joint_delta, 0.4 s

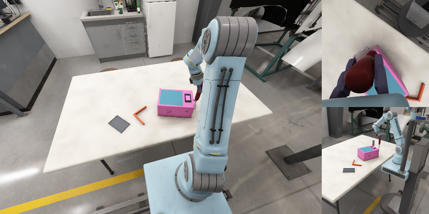R joints 17 27 1 106 -47 74 -68, 462 -195 1074, -31 -31 -90, -72 69 1, 34. Torso joints 585. Base. Camera 13 166 1567, 61 -16 -78, -25 -97 0

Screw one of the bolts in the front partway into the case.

R499504500503501492508466 B500500500
